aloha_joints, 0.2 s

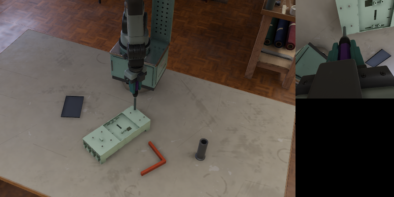R joints -15 15 10 141 -7 24 -35, 271 90 219, 0 0 -100, 91 -40 0, 27. Camera 1345 531 1347, -66 -23 -72, -37 93 4
[-0.258, 0.267, 0.176, 2.462, -0.117, 0.420, -0.611, 0.29]

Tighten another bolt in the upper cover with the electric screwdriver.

[-0.258, 0.277, 0.175, 2.462, -0.118, 0.413, -0.610, 0.00]
